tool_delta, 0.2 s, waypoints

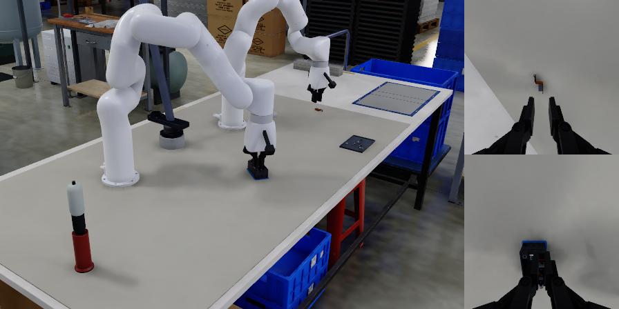R 104 717 1530, -1 100 1, -95 -1 -30, 9. L 418 719 2268, 0 100 0, -83 0 -56, 22. Camera 788, 1 41 91, 100 -2 0

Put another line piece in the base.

R500500503500500500492 L500500500
